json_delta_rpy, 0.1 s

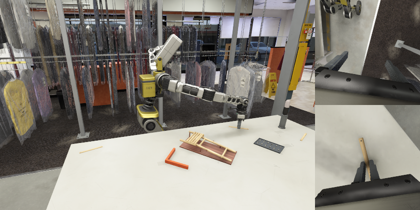R 554 -423 12, 1 0 -100, 59 81 1, 13. L 361 439 416, 0 0 -100, -1 100 0, 110. Base. Camera -344 -1431 630, 23 91 -34, 97 -25 -2

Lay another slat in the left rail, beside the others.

{"right": {"grip": 0.09}}
